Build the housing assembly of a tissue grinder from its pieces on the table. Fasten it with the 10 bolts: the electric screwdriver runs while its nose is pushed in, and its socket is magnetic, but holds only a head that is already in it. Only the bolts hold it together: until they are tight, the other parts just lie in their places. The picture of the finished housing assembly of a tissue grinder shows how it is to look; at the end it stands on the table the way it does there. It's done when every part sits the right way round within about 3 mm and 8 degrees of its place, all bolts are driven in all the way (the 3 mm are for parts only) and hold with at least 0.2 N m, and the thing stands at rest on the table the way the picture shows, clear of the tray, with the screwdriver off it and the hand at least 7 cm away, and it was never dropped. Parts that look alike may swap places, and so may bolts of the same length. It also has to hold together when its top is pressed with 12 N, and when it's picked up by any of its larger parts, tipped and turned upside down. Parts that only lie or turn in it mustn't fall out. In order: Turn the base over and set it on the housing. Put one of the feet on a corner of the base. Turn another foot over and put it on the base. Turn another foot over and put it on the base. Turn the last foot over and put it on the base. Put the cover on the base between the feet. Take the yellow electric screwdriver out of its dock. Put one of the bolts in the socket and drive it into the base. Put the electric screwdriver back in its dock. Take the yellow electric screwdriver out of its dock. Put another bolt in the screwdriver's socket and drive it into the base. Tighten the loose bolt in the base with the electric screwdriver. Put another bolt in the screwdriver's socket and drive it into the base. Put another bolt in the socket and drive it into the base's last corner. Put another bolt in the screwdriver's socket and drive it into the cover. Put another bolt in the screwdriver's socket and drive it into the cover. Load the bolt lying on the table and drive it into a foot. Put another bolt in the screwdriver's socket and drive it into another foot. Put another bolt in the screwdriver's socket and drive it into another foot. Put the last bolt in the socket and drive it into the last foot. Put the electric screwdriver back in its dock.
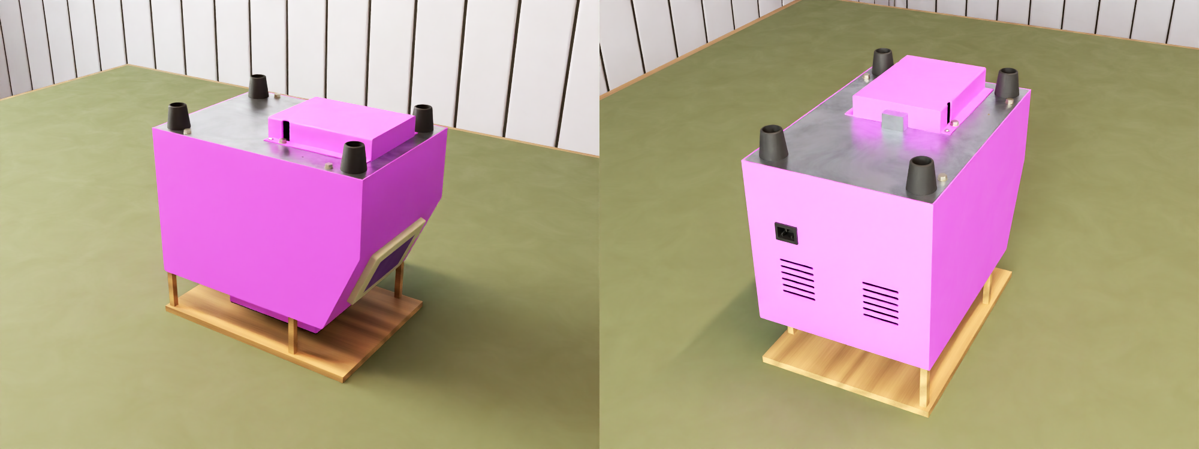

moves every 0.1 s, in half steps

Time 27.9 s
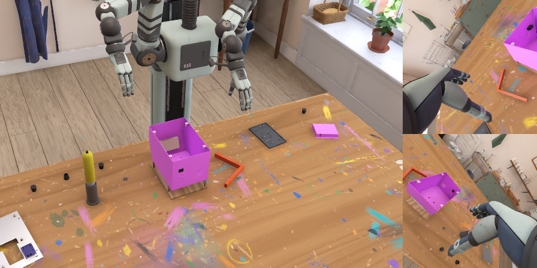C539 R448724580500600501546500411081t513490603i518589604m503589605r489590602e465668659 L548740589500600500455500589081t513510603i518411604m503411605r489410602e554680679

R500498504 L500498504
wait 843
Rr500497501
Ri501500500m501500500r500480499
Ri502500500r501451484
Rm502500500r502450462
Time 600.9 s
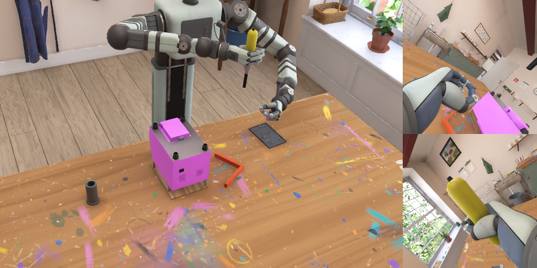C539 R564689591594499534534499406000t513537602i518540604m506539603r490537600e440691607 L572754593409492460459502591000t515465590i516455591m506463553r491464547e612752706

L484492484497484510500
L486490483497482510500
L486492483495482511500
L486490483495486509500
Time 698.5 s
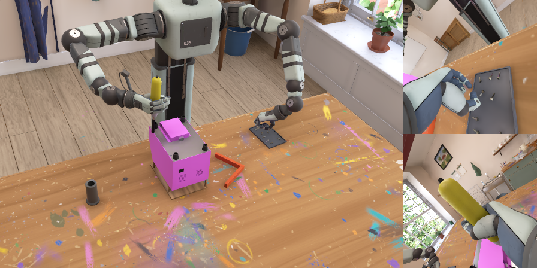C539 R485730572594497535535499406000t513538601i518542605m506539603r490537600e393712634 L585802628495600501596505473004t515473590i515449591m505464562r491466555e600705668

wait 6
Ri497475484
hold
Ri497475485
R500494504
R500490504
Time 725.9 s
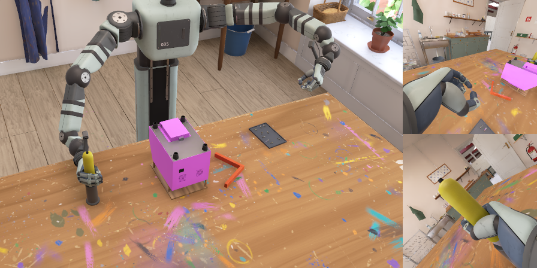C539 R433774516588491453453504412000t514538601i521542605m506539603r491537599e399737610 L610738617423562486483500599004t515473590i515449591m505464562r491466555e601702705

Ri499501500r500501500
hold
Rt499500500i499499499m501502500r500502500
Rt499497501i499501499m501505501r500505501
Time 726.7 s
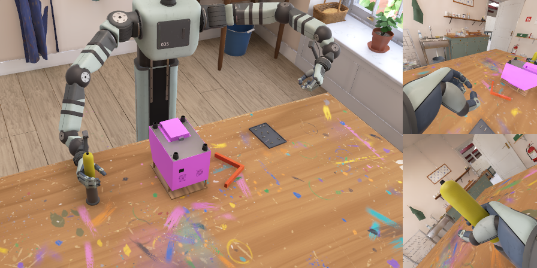C539 R433774516588491453453504412027t512518604i518559604m506555605r490555601e399737610 L610738617423562486483500599004t515473590i515449591m505464562r491466555e601702705

Rt500488501i500510501m499512501r500511501
Rt500490500i500509501m499513500r500512501
Rt500490500i500510500m498513500r500513500
Rt500489500i500510500m498513500r500513500
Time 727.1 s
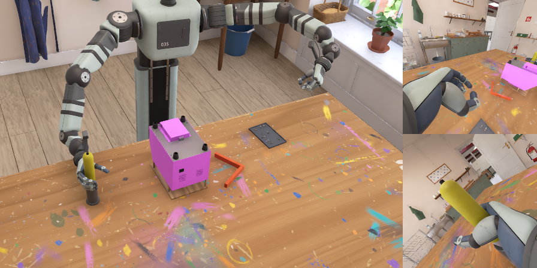C539 R433774516588491453453504412054t512505605i518572605m504571605r490571603e399737610 L610738617423562486483500599004t515473590i515449591m505464562r491466555e601702705

Rt500489500i500511500m499512500r500512500
Rt500489499i500511500m500511500r500511500
Rt500491499i500509500m500510500r500510499
Rm500506500
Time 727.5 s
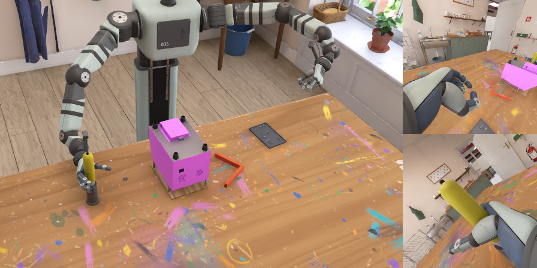C539 R433774516588491453453504412081t512492604i518586605m504585606r490585602e399737610 L610738617423562486483500599004t515473590i515449591m505464562r491466555e601702705

Rt501499500i500502500r500503500
hold
hold
Rt500501500
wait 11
R496498504
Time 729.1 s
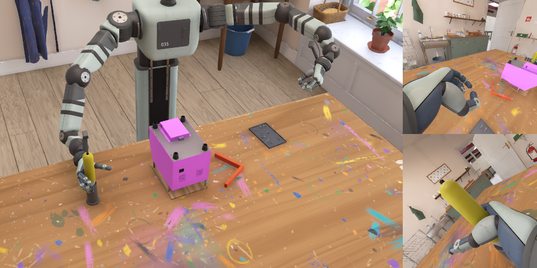C539 R433774516588491453453504412081t513492604i518586605m504586605r490587602e399737610 L610738617423562486483500599004t515473590i515449591m505464562r491466555e601702705

R485498510
R470498517
R451498527
R438500537
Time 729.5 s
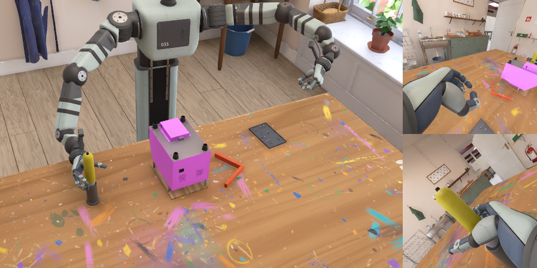C539 R428774518588491453453504412081t513492604i518586605m504586605r490587602e395736612 L610738617423562486483500599004t515473590i515449591m505464562r491466555e601702705

R432498540
R434498537
R447498532
R464498524
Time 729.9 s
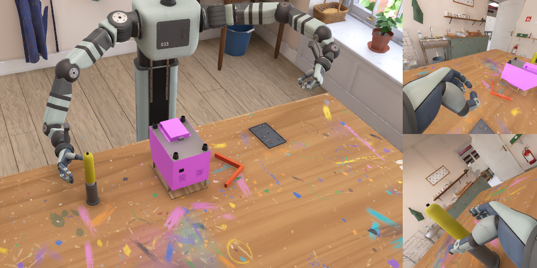C539 R413774527588491453453504412081t513492604i518586605m504586605r490587602e387735616 L610738617423562486483500599004t515473590i515449591m505464562r491466555e601702705

R481498512
R492498505
hold
hold
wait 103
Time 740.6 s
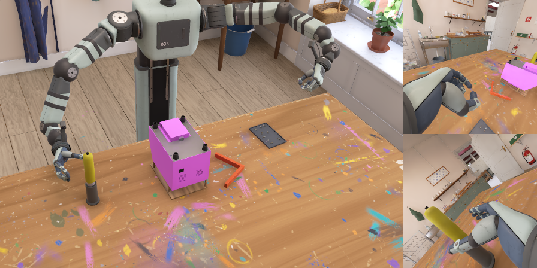C539 R411774528588491453453504412081t513492604i518586605m504586605r490587602e386735617 L610738617423562486483500599004t515473590i515449591m505464562r491466555e601702705

R500492502t500501500i500499500m500499500r500499500
R500482502
R498464502
R498442502
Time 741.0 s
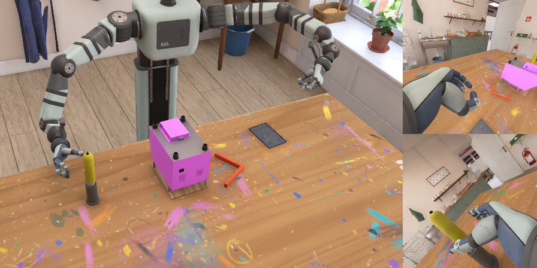C539 R411769528588491453453504412078t513493604i518582606m504586605r490586602e384731617 L610738617423562487483500599004t515473590i515449591m505464562r491466555e601702705

R498424504
R501412506500504502500
R503418508500510504500
R505432513501518506500
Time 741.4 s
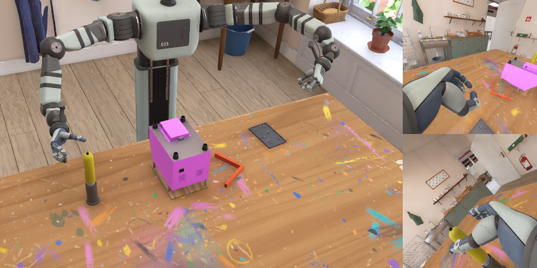C539 R411752529585493448448503415078t513494604i518582606m504586605r490586602e375716623 L610738617423562486483500599004t515473590i515449591m505464562r491466555e601702705

R510458517499526508500
R514488519499528508500
R509518513501522506500
R505536508500514504500
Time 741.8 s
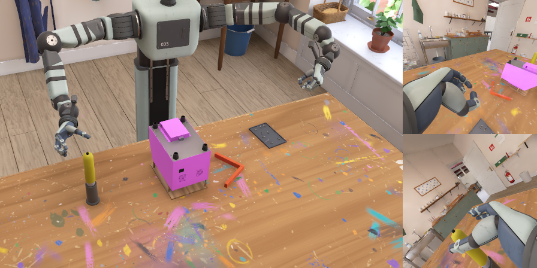C539 R413752531574497433433500426078t513493604i518582606m504586605r490586602e371714628 L610738617423562486483500599004t515473590i515449591m505464562r491466555e601702705

R502548504500508502500
R500552502
R498554502
R500554502
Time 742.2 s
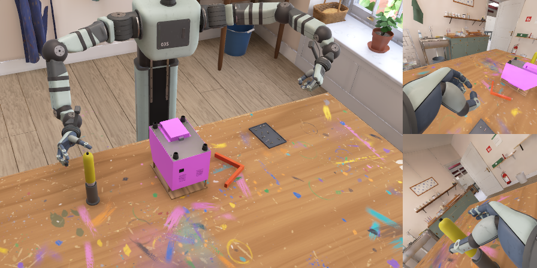C539 R413764531573498431431500427078t513493604i518582606m504586605r490586602e377717621 L610738617423562486483500599004t515473590i515449591m505464562r491466555e601702705

R502550502
R500544502
R500534502
R500522502
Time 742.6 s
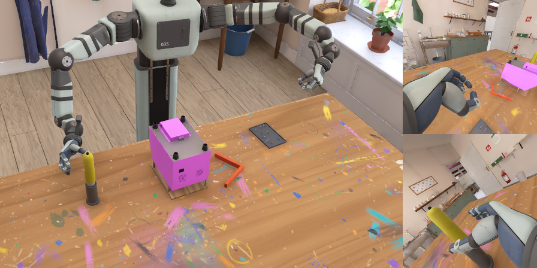C539 R413773531573498432432500427078t513493604i518582606m504586605r490586602e383724617 L610738617423562486483500599004t515473590i515449591m505464562r491466555e601702705

R500510502
R498502502
hold
hold
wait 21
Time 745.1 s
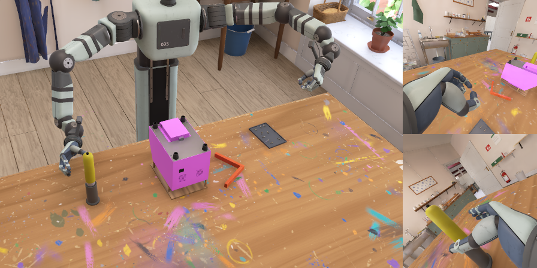C539 R413773531573498431431500427079t513493604i518584606m504586605r490586602e384725616 L610738617423562486483500599004t515473590i515449591m505464562r491466555e601702705

hold
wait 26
R506500495
R515500488
R529500475
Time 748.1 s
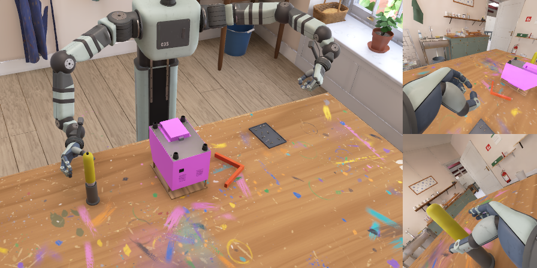C539 R415774530573497432432500427079t513493604i518584606m504586605r490586602e385726615 L610738617423562486483500599004t515473590i515449591m505464562r491466555e601702705

R540502461
R548502457
R549500454
R544498459
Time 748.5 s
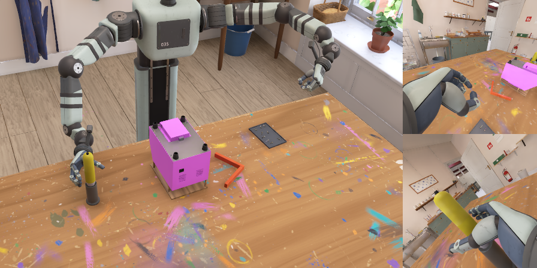C539 R426774519573497432432500427079t513493604i518584606m504586605r490586602e393728610 L610738617423562487483500599004t515473590i515449591m505464562r491466555e601702705

R537498468
R528496477
R517498486
R507498493
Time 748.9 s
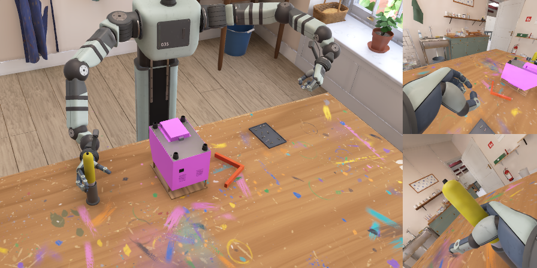C539 R431774514573498432432500427079t513493604i518584606m504586605r490586602e398729608 L610738617423562486483500599004t515473590i515449591m505464562r491466555e601702705

R502498498
hold
hold
Rt500504501m500499500
Rt500507501i500499500m500496500r500496500
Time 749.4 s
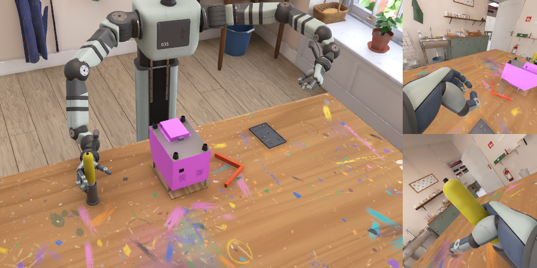C539 R431774514573498432431500427077t513495604i518584606m504585605r490586602e399729608 L610738617423562486483500599004t515473590i515449591m505464562r491466555e601702705

Rm500495500
Rt500504500m500495500r500496500
Rt500503500i500502499m500495500r500496500
Rt499503500m500495500r500496500
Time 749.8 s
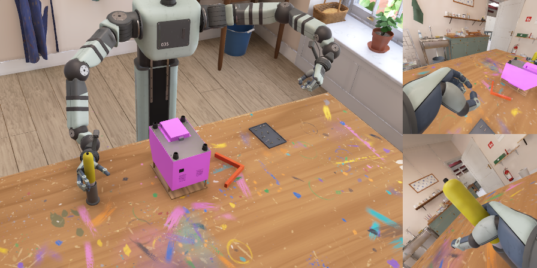C539 R431774514573498432431500427065t513501605i518579607m504578605r490580602e399729608 L610738617423562486483500599004t515473590i515449591m505464562r491466555e601702705

Rt499504500i500506498m500495500r500496500
Ri500508498m500495500r500496500
Rt500503500m500495500r500496500
Rt500503500m500495500r500496500
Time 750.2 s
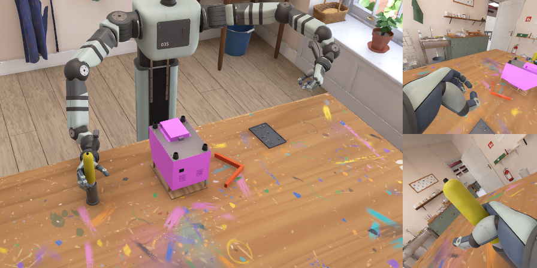C539 R431774514573498432431500427062t512505605i518586605m504572605r490575602e399729608 L610738617423562486483500599004t515473590i515449591m505464562r491466555e601702705

Rt500503500m500495500r500496500
Rt500503500m500495500r500495500
Rt500503500m500495500r500495500
Rt500503500m500495500r500495500
